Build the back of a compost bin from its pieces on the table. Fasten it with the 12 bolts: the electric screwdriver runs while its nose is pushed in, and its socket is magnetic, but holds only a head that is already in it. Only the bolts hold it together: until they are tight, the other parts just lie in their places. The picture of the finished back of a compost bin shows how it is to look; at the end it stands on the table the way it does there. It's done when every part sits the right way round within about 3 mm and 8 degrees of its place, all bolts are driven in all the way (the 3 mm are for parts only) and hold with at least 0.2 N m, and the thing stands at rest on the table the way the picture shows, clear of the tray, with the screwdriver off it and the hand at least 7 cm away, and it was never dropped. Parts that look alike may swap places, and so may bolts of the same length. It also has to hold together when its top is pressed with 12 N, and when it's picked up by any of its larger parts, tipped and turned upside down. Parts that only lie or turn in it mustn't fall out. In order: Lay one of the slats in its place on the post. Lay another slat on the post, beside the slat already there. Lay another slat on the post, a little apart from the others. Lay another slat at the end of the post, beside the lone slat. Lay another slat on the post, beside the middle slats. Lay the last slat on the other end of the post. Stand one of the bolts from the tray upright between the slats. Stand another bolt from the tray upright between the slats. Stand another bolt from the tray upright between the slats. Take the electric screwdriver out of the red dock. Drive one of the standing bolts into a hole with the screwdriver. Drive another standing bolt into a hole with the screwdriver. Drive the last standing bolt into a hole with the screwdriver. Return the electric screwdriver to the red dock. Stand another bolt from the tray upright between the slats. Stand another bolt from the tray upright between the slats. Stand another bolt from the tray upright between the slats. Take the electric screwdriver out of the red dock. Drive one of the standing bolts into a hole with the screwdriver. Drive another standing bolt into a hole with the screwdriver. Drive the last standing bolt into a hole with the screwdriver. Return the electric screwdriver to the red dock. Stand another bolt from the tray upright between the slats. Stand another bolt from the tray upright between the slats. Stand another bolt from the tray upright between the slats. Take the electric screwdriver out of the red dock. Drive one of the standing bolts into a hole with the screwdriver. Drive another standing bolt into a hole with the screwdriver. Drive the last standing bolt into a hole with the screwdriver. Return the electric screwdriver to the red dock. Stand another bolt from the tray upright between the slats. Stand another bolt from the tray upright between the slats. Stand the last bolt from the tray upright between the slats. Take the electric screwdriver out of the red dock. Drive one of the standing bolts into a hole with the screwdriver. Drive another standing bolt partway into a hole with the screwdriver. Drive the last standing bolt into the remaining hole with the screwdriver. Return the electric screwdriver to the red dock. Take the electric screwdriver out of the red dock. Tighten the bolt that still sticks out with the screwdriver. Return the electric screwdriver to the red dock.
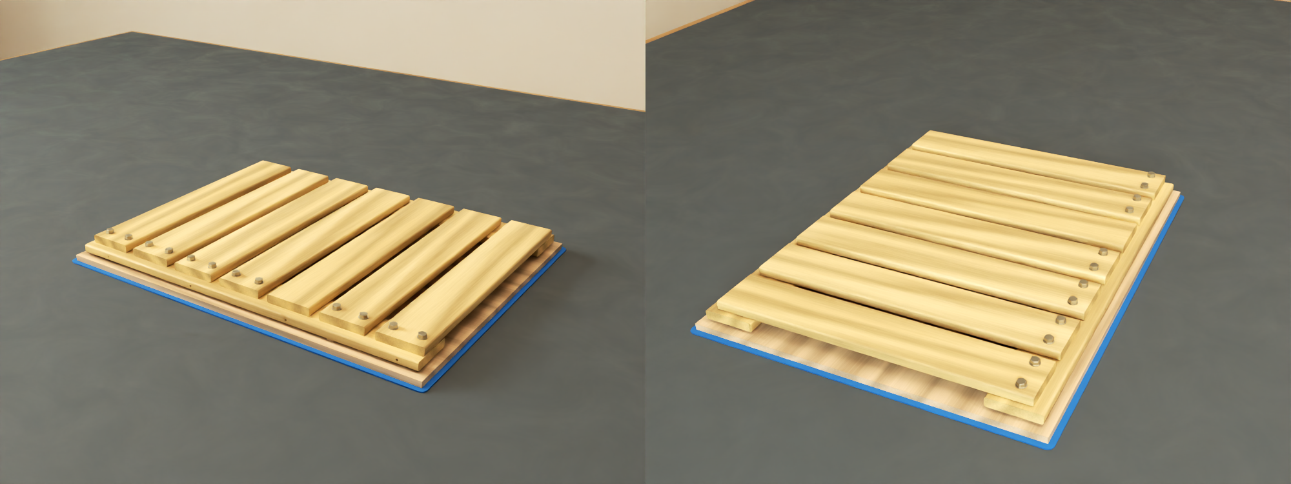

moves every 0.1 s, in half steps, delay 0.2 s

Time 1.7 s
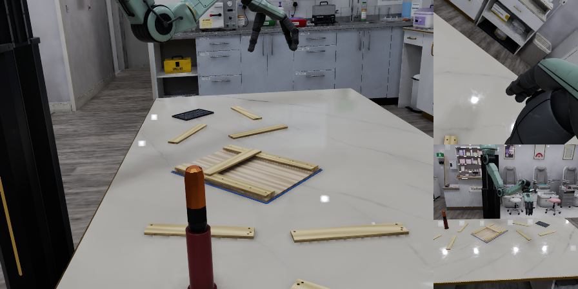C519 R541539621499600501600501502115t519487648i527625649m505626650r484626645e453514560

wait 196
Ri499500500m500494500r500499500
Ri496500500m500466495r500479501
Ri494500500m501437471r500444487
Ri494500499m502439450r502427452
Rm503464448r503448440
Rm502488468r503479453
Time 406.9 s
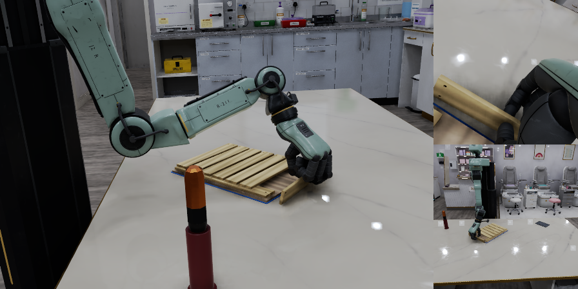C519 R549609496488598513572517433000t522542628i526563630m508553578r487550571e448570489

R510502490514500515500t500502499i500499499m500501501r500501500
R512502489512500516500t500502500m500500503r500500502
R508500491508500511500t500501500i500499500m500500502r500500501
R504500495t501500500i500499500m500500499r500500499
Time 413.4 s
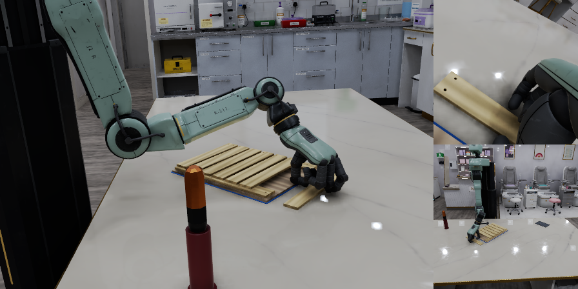C519 R553613492500600501577501436026t522525629i522587630m508553589r487549580e444571489

Rt501506499i501494499m500500496r500500496
Rt501505499i501496499m500500496r500500497
Rt500505499i500496499m500500496r500500497
Rm500500496r500500497
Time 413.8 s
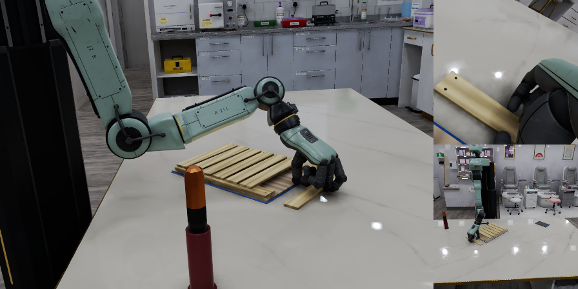C519 R553613492500600502577501436017t523531628i523581629m508552585r487549575e444571489

Rt500505499i501495499m500500496r500501497
Rt500505499i501494499m500500496r500501497
Rm500500497r500501497
Rt500506499m500501497r500501497
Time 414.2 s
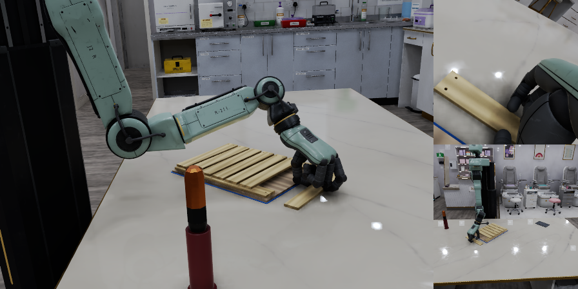C519 R553612492500600501577501436016t523532628i523581629m508552579r487549571e444571489

Rt500506498i501494498
Rm500502499r500502498
hold
hold
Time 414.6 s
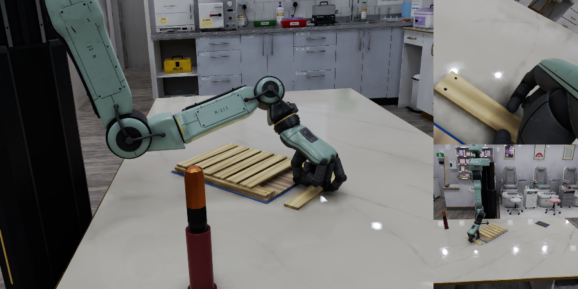C519 R553612492500600501577501436017t523532628i523581630m508554576r487552567e444571489

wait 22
R500502500
R500492500
R500482500
R500476500
R497476502
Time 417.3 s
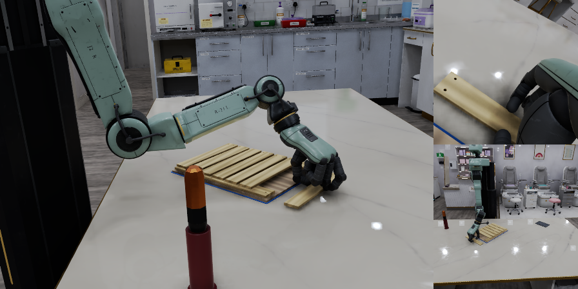C519 R553611492500600501577501436017t523532628i523581630m508554576r487552567e444571489

R493472508503500500500
R489468516505500504500
R482470526508502504500
R474478532509504506500
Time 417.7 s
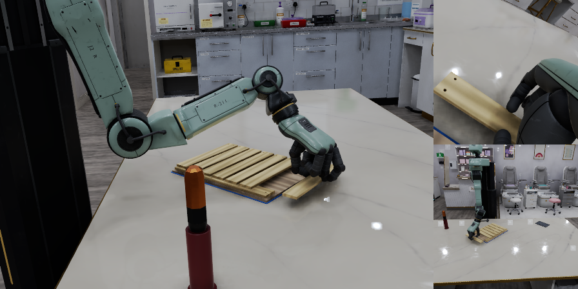C519 R552604494499600503577503436017t523532628i523581630m508554576r487552567e445570489

R465488539513504508500
R462494546517506509500
R467496543514504509500
R476496531510502507500
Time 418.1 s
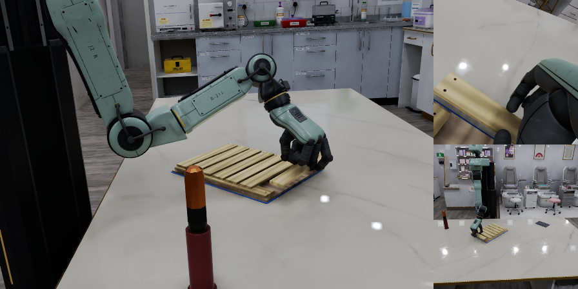C519 R544601503495599513574513434017t523532628i523581630m508554576r487552567e444571490

R486506518
R495516506
R498512501
hold
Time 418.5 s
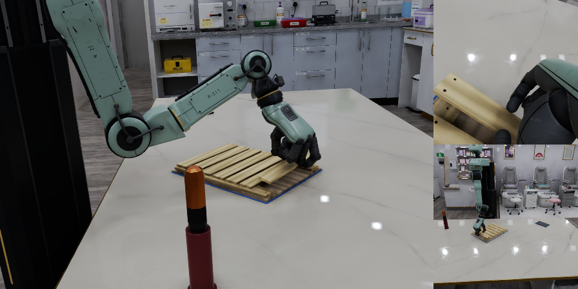C519 R541602508492598518573518434017t523532628i523581630m508554576r487552567e443571491

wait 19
Rt501506498
hold
hold
Ri500493498
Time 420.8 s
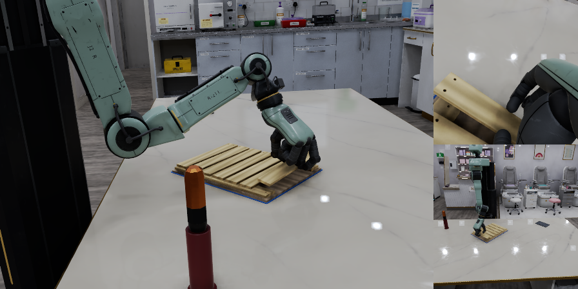C519 R541602508492598518573518434017t523532629i523581630m508554576r487552567e443571491

R500502500i501493498
R498506497498502501500
R492510493495504504500
R490512493492504503500
